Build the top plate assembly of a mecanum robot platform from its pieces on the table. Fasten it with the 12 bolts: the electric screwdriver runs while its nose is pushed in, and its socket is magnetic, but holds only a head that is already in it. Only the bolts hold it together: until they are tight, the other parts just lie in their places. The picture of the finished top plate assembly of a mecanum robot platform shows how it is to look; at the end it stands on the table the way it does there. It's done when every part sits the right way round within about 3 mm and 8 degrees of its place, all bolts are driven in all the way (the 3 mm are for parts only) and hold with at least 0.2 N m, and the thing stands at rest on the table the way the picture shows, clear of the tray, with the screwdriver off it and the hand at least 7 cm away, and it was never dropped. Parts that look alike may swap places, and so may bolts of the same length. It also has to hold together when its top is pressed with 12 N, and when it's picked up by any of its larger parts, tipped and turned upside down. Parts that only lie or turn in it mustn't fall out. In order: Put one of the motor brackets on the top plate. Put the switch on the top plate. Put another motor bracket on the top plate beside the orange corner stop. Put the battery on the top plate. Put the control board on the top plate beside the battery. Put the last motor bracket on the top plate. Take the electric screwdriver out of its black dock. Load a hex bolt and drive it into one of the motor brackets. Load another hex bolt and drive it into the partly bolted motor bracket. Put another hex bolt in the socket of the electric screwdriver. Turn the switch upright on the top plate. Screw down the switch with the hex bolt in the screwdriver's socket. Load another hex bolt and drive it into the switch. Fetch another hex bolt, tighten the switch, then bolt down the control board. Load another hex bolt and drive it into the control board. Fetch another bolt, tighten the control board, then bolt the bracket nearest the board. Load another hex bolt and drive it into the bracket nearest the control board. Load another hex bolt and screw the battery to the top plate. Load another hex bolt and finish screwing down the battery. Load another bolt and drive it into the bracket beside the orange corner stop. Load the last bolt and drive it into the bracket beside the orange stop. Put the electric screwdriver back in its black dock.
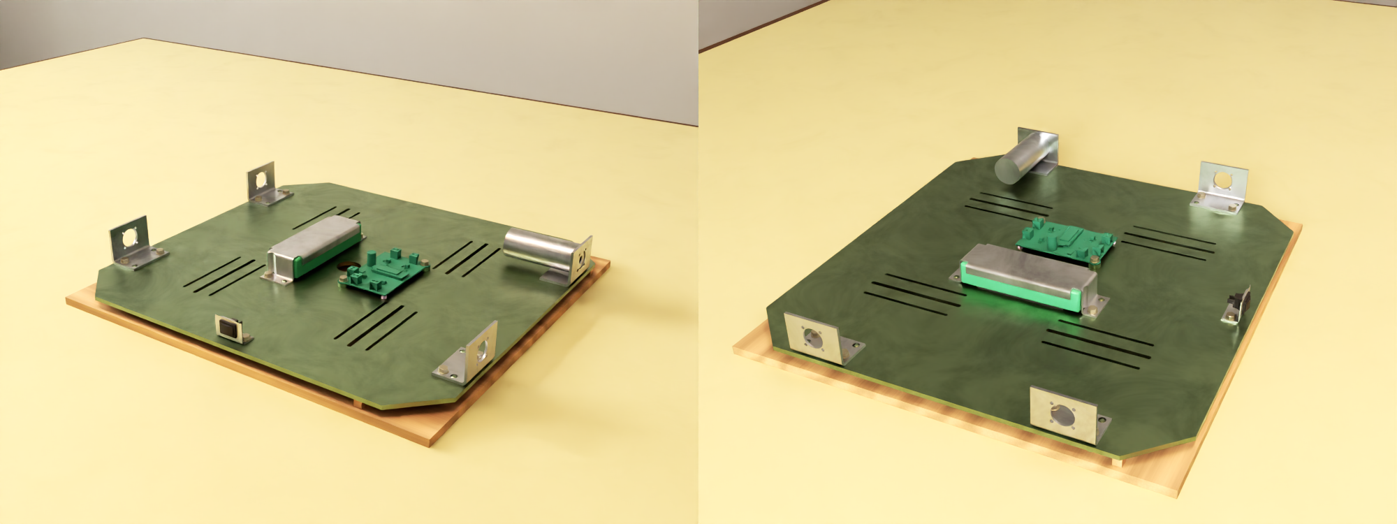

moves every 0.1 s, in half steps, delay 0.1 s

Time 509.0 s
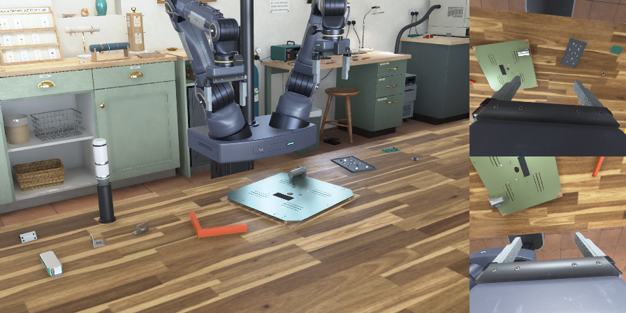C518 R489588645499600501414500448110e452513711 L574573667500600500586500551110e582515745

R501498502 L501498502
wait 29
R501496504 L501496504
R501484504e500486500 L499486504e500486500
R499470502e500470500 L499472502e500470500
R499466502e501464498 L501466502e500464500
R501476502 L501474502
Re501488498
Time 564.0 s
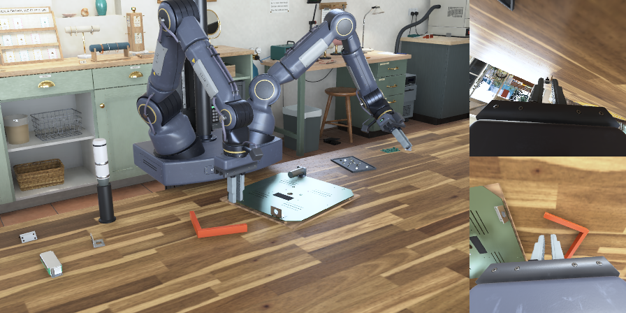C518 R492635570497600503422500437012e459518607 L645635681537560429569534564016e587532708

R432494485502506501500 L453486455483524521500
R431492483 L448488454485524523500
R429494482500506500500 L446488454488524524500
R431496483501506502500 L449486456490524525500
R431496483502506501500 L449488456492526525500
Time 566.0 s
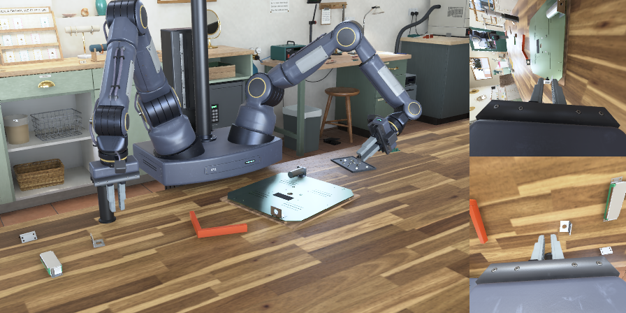C518 R418632553495599510410500456012e425518602 L591628634424551458542586529016e588539679

R435514488501508502500 L455502462530520504500
R446520490501508502500 L457502464530518502500
R461528494502504501500 L458502466531516500500
R474530496e501524473 L457502464531516498500
R487530497500502500500 L459502463532516496500
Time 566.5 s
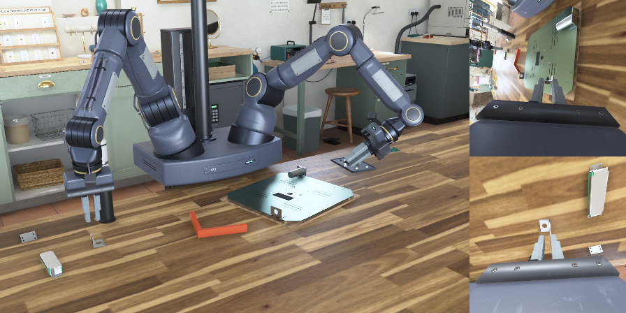C518 R404638550495599513408500461012e421523596 L579629623418556489546576546016e582540664

R496524501 L462504465531514494500
R499516502 L460504465533512491500
R501508502 L462506467532510487500
L464508466531510484500
L467508467528510482500
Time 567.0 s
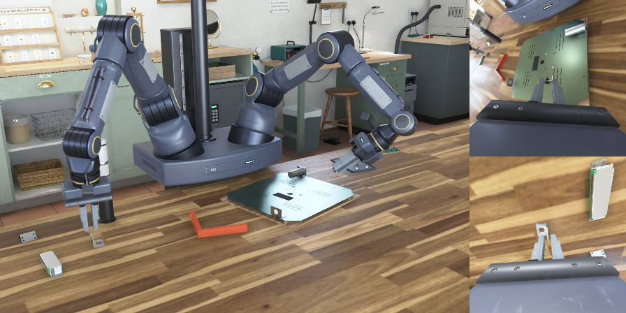C518 R403643549495599513408500461012e422527592 L568630613424563518559554560016e572544648

L467508467528508482500
L467510469528506480500
L469512469525506479500
L471512470525504477500
L474514472524502475500e447536458
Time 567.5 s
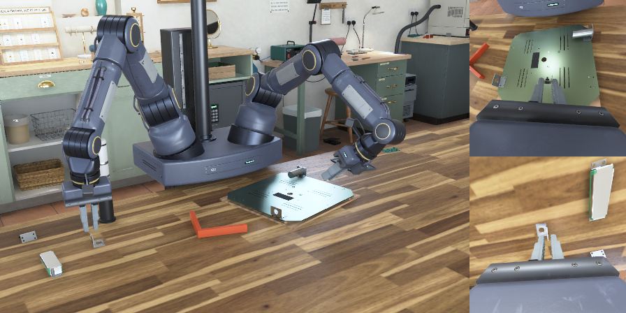C518 R403643549495599513408500461012e422527592 L559633603439568540571524566016e559550636

L479520475522502473500
L480532478517502479500
L486538487511502487500
L495536495504500493500
L498532501
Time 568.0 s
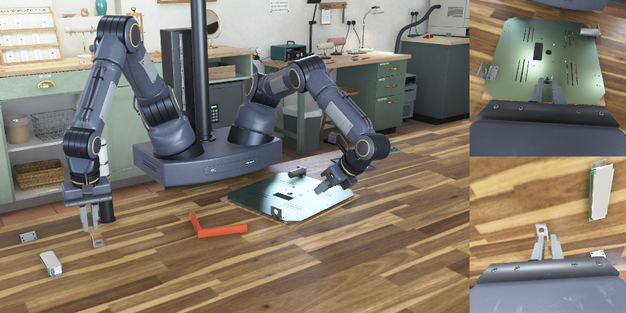C518 R403643549495599513408500461012e422527593 L554641597453571553574499567016e549560627

L499522502
L501514504
L501506504
hold
L501498502
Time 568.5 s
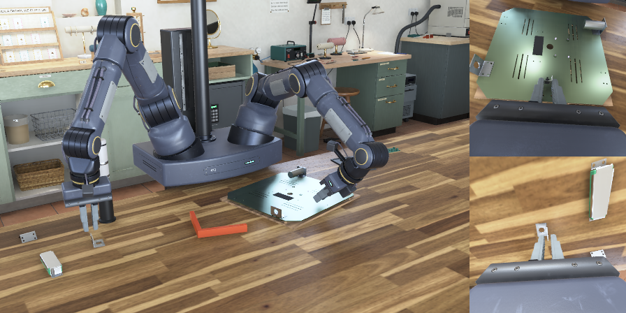C518 R403643549495599513408500461012e422527593 L554646597453571552574499568016e549564626

hold
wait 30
L501502502
L501504504
L501504504
L501504504
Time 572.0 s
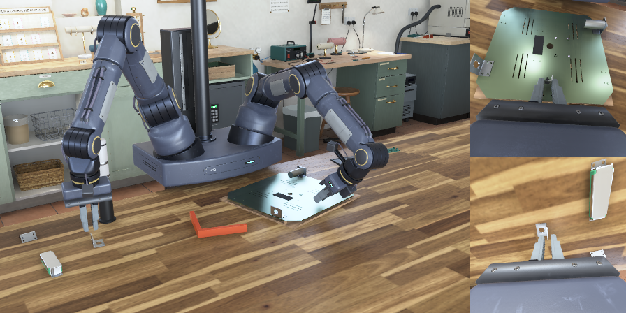C518 R403643549495599513408500461012e422527593 L554647597453571552574499567016e549564625

hold
L501502502
L501502502
L501502502
hold
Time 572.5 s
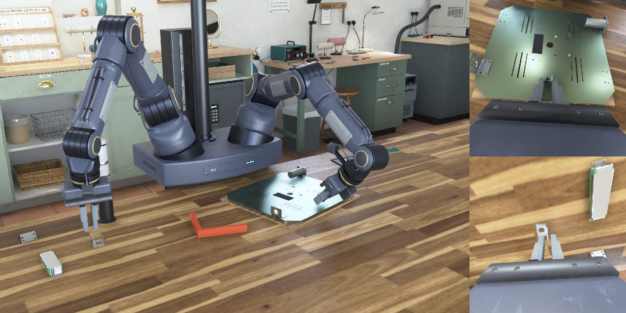C518 R403643549495599513408500461012e422527593 L554648597453571552574499567016e549565625

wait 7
L499498502500500500515
L499498502500500500509
hold
hold
hold
hold
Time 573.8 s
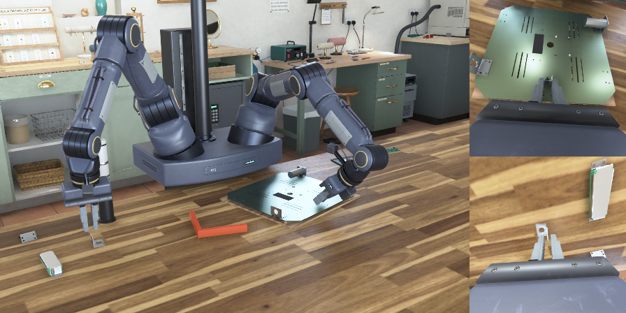C518 R403643549495599513408500461012e422527593 L554648597453571553574499567016e549565625

hold
hold
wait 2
L502498501
L507492496
L509482494
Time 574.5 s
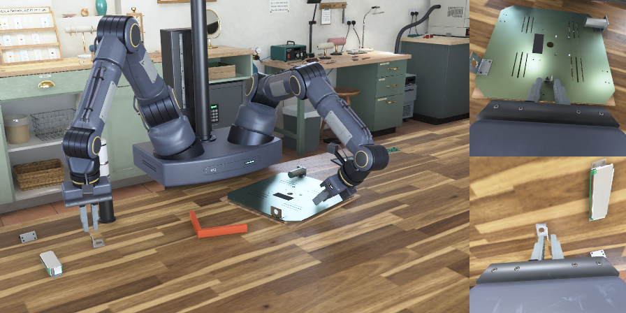C518 R403643549495599513408500461012e422527593 L554648597453571553574499567025e549565625

L509472494
L505468497
L502476499
L499486504
hold
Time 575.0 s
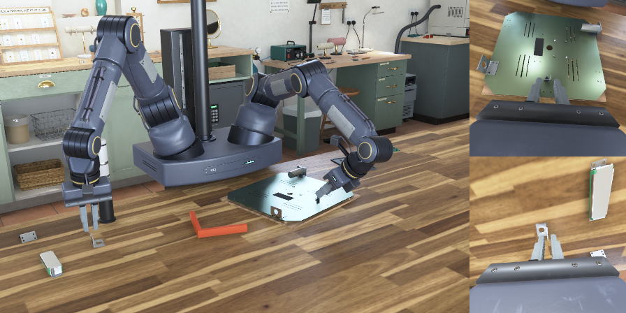C518 R402643549495599513408500461012e422527593 L556641595453571552574499568025e550564626

hold
hold
hold
hold
hold
hold
hold
hold
hold
hold
L501498502
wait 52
R501500502
R501504502
R501508502
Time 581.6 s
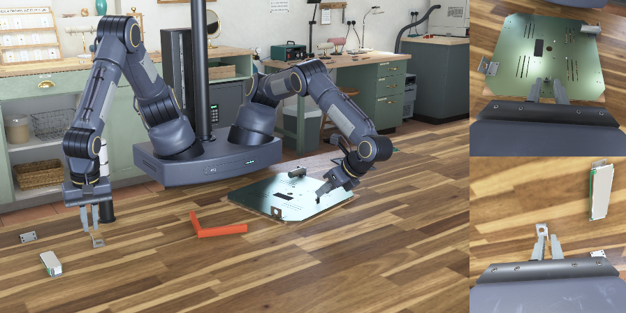C518 R403643549495599513408500461012e422527592 L556641595453571553574499567025e550563626

R501514502
R501520502
R501520504
R501516504
R501510504
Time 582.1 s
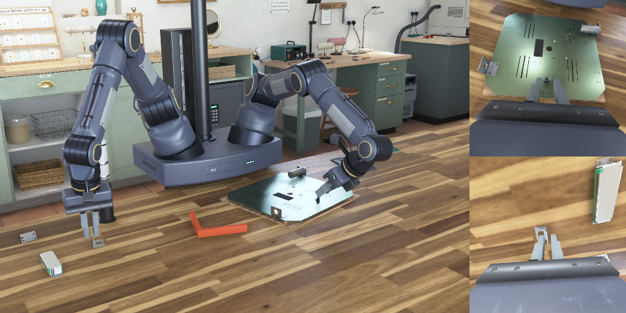C518 R402648550495599513408500461012e422530590 L556641595453571553574499567025e550563626

R501506502
hold
hold
R501498502500500500488
hold
hold
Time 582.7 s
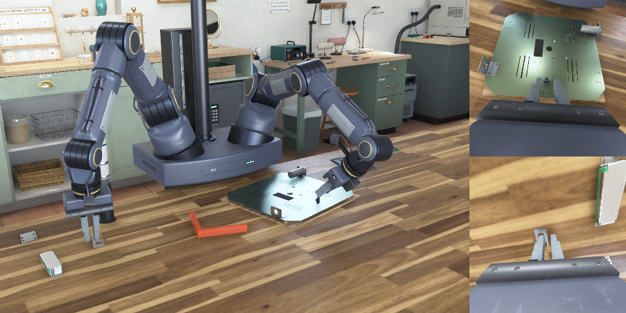C518 R402650550495599513408500461012e422531589 L556641595453571553574499567025e550563626

hold
hold
hold
hold
hold
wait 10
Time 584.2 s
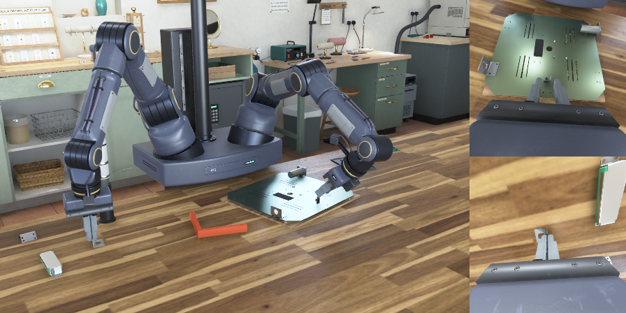C518 R402650550495599513408500461001e422531589 L556641595453571553574499567025e550563626

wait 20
R501496504
R501486502
R501476502
R503462505500494500500
R508450508504486501500
R515456509508476500500
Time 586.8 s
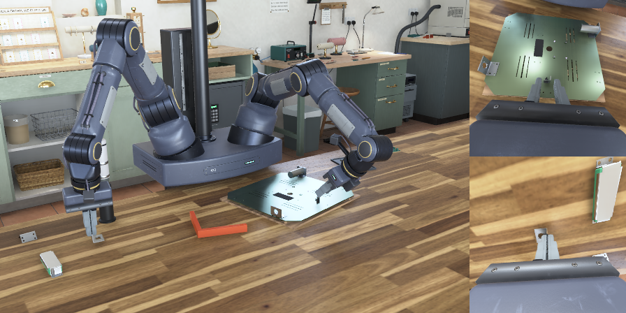C518 R403645550495599513408500460001e422528592 L556641595453571553574499567025e550563626

R517474510510470499500
R520482513512466499500
R521484515513466501500
R521486515513466501500
R523488515513468501500
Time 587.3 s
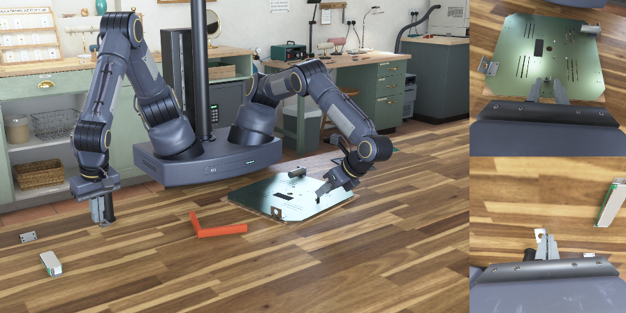C518 R407637552490597521423506436001e424525595 L556641595453571553574499567025e550563626

R523488515513466501500
R525488516511466501500
R525488516511468501500
R527490516510466499500
R525490516511466501500
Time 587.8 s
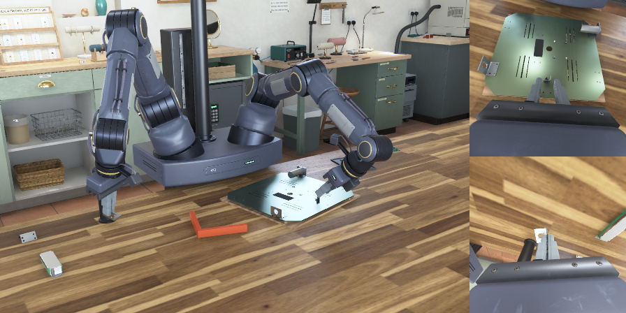C518 R414635556481594527447514416001e427523595 L556641595453571553574499567025e550563626

R525488518511466501500
R527488516511468501500
R529488517511466503500
R529492517511466503500
R529492517511466503500
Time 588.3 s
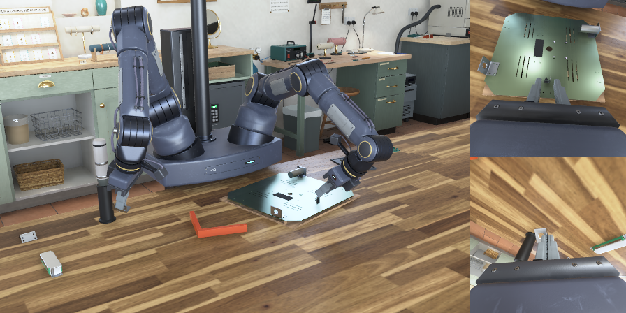C518 R421632560471591529476523406001e430522597 L556641595453571553574499567025e550563626

R531492517511466503500
R531492517511468503500
R531492517511466503500
R533492516509466504500
R531492515509466504500
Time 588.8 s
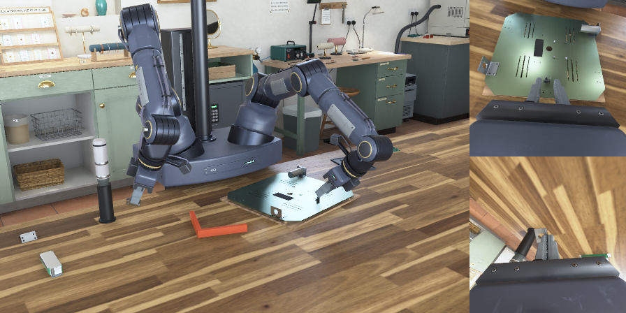C518 R429630564459587527506533406001e435521597 L556641595453571553574499567025e550563626

R529494515509466504500
R529496515509468504500
R531496515510466506500
R533494514510466506500
R535492514510466506500e532498504
